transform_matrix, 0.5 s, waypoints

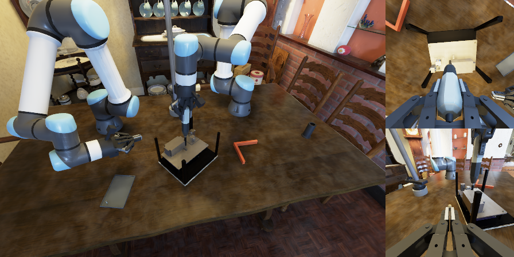R 367 -225 911, -44 87 -21, 90 44 -6, 2. L 374 1 1014, -2 -3 -100, 50 -86 2, 32. Camera 957 -89 1446, -74 15 -66, 20 98 0
right matrix: -0.044 0.896 -0.441 0.367 0.214 0.440 0.872 -0.225 0.976 -0.056 -0.211 0.911; gripper: 0.002
left matrix: 0.865 0.502 -0.016 0.374 0.502 -0.864 -0.030 0.001 -0.029 0.018 -0.999 1.014; gripper: 0.032

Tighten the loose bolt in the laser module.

right matrix: -0.034 0.868 -0.496 0.353 0.067 0.497 0.865 -0.220 0.997 -0.004 -0.075 0.919; gripper: 0.000
left matrix: 0.865 0.502 -0.013 0.374 0.501 -0.865 -0.033 0.001 -0.028 0.022 -0.999 1.011; gripper: 0.023
